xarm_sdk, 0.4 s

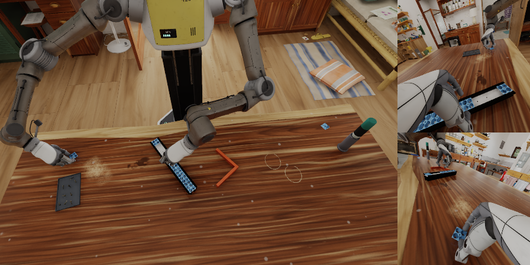R 466 -564 17, -25 26 -93, 74 67 -1, 11, tips 17 31 122, 18 69 124, 7 47 72, -11 44 64. L 546 -86 73, -28 -18 -94, -54 84 0, 24, tips 15 -23 122, 17 -79 124, 7 -47 80, -11 -44 71. Base. Camera 975 4 869, -56 4 -83, 10 99 -2
right.set_servo_cartesian([466.2, -563.7, 17.4, -179.3, -21.1, 132.1])
right.set_gripper_position(89)
right.move_thumb(16.5, 31.2, 121.9)
right.move_index(17.9, 69.4, 123.6)
right.move_middle(6.7, 47.3, 72.5)
right.move_ring(-10.7, 44.2, 64.4)
left.set_servo_cartesian([545.7, -85.7, 73.4, 180.0, -19.6, -147.1])
left.set_gripper_position(197)
left.move_thumb(15.1, -22.7, 122.5)
left.move_index(16.7, -78.8, 123.7)
left.move_middle(7.0, -47.1, 80.1)
left.move_ring(-10.6, -43.5, 70.9)
base.move(0.0, 0.0, 0.0)

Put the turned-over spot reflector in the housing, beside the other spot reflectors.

right.set_servo_cartesian([466.0, -563.1, 27.2, -179.3, -21.1, 132.2])
right.set_gripper_position(0)
right.move_thumb(16.5, 34.2, 121.9)
right.move_index(18.9, 65.4, 122.6)
right.move_middle(6.7, 47.2, 72.3)
right.move_ring(-10.6, 45.1, 63.8)
left.set_servo_cartesian([545.4, -85.4, 73.5, 180.0, -19.6, -147.1])
left.set_gripper_position(199)
left.move_thumb(14.6, -22.5, 122.4)
left.move_index(16.6, -78.9, 123.7)
left.move_middle(7.1, -47.2, 79.6)
left.move_ring(-10.6, -43.5, 70.5)
